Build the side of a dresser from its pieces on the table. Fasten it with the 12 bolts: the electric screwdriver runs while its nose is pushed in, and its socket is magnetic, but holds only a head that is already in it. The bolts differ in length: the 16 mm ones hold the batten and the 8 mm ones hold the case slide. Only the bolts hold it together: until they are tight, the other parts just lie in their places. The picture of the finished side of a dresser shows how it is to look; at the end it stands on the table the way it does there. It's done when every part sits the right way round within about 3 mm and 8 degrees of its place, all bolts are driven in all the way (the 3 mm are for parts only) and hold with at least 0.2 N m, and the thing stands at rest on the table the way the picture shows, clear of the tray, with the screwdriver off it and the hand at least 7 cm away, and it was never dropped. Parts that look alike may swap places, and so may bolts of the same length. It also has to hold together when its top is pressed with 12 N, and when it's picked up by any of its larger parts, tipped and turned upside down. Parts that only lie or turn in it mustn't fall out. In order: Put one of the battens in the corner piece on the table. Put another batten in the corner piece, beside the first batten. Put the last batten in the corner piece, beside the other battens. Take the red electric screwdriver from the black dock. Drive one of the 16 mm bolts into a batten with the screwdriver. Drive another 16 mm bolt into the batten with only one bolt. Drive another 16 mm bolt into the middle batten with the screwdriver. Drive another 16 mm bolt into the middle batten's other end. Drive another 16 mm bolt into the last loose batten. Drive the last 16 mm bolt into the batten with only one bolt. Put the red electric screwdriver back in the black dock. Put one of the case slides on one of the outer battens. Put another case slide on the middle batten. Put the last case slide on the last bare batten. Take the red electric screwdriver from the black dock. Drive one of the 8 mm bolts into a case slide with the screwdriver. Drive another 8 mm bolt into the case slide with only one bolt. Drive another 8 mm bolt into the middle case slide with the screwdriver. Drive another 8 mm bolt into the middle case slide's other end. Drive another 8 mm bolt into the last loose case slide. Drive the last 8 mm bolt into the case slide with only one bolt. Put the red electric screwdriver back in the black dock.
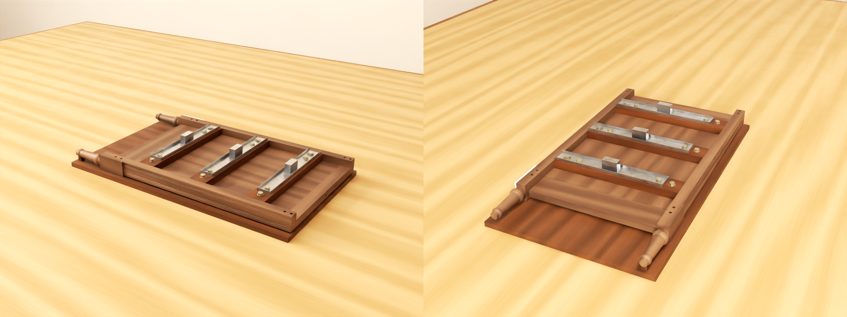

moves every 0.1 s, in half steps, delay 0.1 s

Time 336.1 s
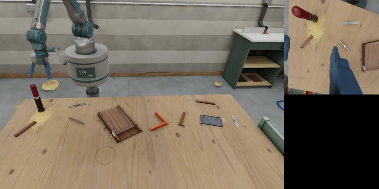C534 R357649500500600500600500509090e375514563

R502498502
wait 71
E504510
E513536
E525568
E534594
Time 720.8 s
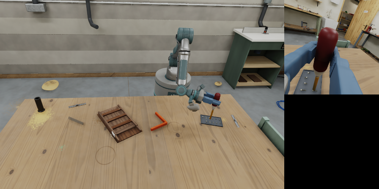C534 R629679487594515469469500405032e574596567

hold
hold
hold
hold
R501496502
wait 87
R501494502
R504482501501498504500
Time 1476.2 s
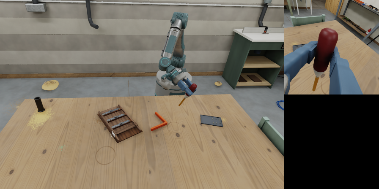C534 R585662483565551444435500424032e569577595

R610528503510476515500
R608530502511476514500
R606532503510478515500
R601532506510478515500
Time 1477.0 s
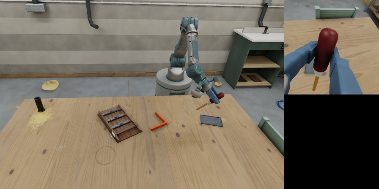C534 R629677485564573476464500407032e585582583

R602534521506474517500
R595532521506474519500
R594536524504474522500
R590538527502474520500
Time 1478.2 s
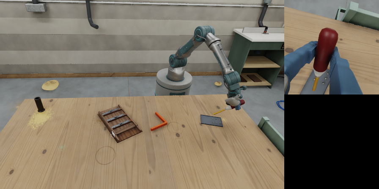C534 R667695495544590501502500400032e607592573

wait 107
R496492500502498498500
R494480498512494492500
R488466494522490483500
R479454487527486471500
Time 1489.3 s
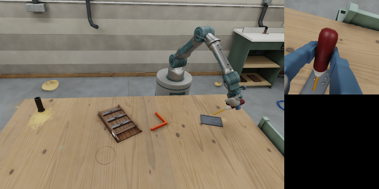C534 R667693495547588507504506400032e606595570

R469448483528484460500
R462446483525482453500
R456448484520484449500
R450454487514486448500
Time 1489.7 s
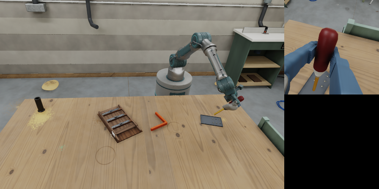C534 R661684492565572526517519403032e600602561

R445462490507490446500
R440472493503492445500
R437482496500494446500
R439496500497498451500
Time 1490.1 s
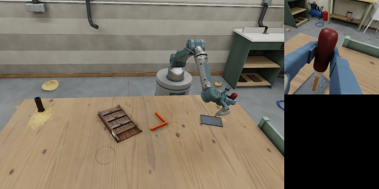C534 R649676489586537536534513407032e586613550

R446506505495500458500
R466516507495500473500
R483520507497498486500
R496514505
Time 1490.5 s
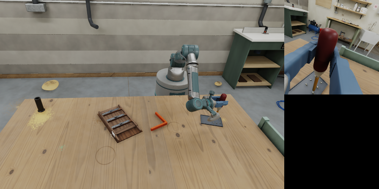C534 R639679489592515535536500407032e581619546

hold
hold
hold
hold
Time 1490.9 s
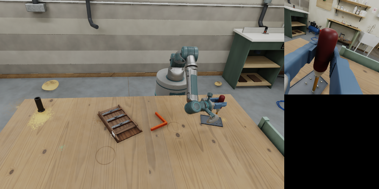C534 R639680489592514536536500407032e581620546

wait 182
R499500502
R499508504503502499500
R499512504
R499512502
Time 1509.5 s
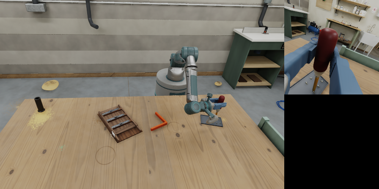C534 R638682489593513535536501407032e580621545

R501508503
R501504503
R500500504
R499500502
R498500495500502500500
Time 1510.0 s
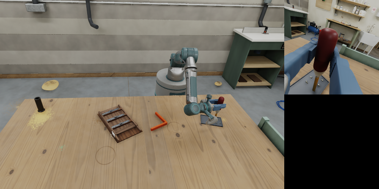C534 R638684489593513535536501407032e580621545

R496500488500504500500
R495500483499504502500
R497500484497504501500
R500500489
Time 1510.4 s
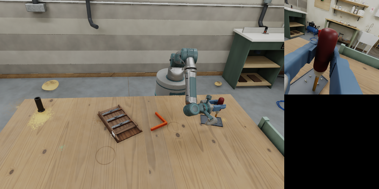C534 R638684486593513534534501406032e580623544

hold
hold
hold
R502496501
R499492502
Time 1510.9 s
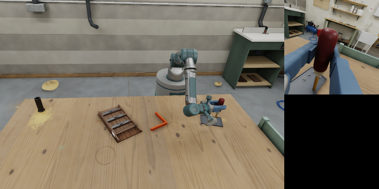C534 R638684485594513533533501406032e580623544

R499488502
R501482504500500500500
R507484509499496504500
R516488514496490511500
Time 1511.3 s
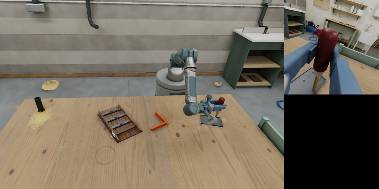C534 R638682486594513533533501406032e579622545

R527494520493480519500
R532498527489472524500
R535506539484466528500
R538510550479462532500
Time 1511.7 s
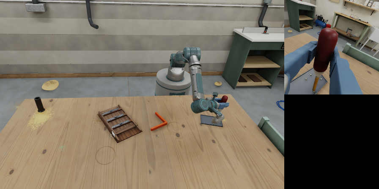C534 R643682490584528546548500412032e585620545

R533516559477460535500
R526522561475460533500
R516530564471460530500
R507534566469458528500
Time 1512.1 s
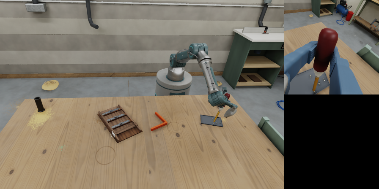C534 R650688504556558559573500432032e598613552

R498536568467458526500
R491538566467460523500
R481540561466460521500
R474544555464460518500
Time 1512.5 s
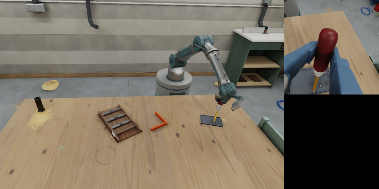C534 R649696516530577556588500453032e604604559

R471540545467464514500
R474534536472470511500
R478526524477478507500
R484520517485486504500
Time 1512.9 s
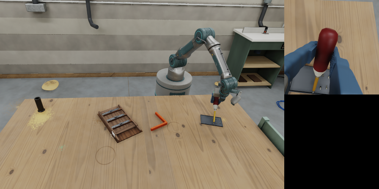C534 R644705525509591541597500478032e608594572

R488510511490492502500
hold
hold
hold
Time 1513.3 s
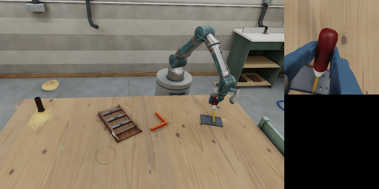C534 R642707526507592538598500481032e608592574

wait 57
R498496500
R500500498499500504500
R501504496500500508500
R503504495501500508500
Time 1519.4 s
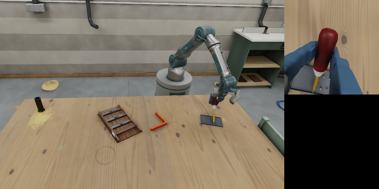C534 R642708526505593537598502481032e608593573

R501502496501500506500
R500498498
hold
hold
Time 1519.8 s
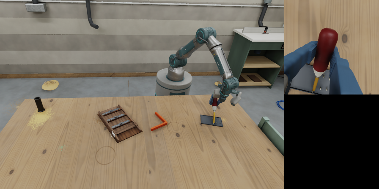C534 R643709525502592538598505481032e610595572

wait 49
R498496500500502500500
R500498498498504498500
hold
R498498498500502500500
